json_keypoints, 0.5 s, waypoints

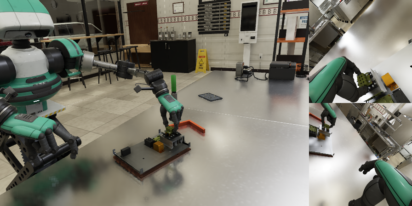R 559 -249 194, 14 11 -98, 81 56 18, 81, tips 15 -1 124, 24 94 125, 6 95 126, -10 40 66, -21 39 60. L 648 195 96, 0 0 -100, -95 30 0, 14, tips 14 -27 124, 15 -68 125, 7 -45 63, -10 -43 56, -22 -42 51. Base. Camera 1040 -516 484, -52 79 -32, 85 53 -6
{"right": {"points": [541.4, -261.3, 311.9, 518.1, -277.2, 184.8, 599.3, -220.3, 202.8], "thumb": [15.3, -1.2, 124.2], "index": [24.1, 94.4, 125.5], "middle": [6.1, 94.8, 125.6], "ring": [-9.8, 39.8, 66.2], "little": [-21.0, 38.7, 59.9]}, "left": {"points": [648.4, 195.3, 215.6, 631.9, 199.8, 95.6, 664.8, 189.6, 95.6], "thumb": [14.1, -27.0, 123.9], "index": [14.6, -68.2, 124.9], "middle": [6.8, -44.8, 62.9], "ring": [-9.8, -42.6, 56.0], "little": [-21.6, -42.0, 50.7]}, "base": [0.0, 0.0, 0.000]}

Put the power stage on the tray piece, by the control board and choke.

{"right": {"points": [541.1, -261.4, 312.0, 517.7, -277.3, 184.9, 599.2, -220.2, 203.0], "thumb": [15.3, -1.1, 124.3], "index": [23.9, 95.3, 125.5], "middle": [6.1, 94.9, 125.6], "ring": [-9.8, 39.8, 65.5], "little": [-20.8, 38.7, 60.1]}, "left": {"points": [646.2, 195.7, 206.2, 636.5, 198.2, 86.2, 655.6, 192.0, 86.2], "thumb": [17.7, -61.0, 109.0], "index": [21.4, -33.4, 110.0], "middle": [6.8, -44.4, 62.9], "ring": [-10.0, -42.1, 56.2], "little": [-21.0, -41.1, 51.5]}, "base": [0.1, 0.0, 0.000]}
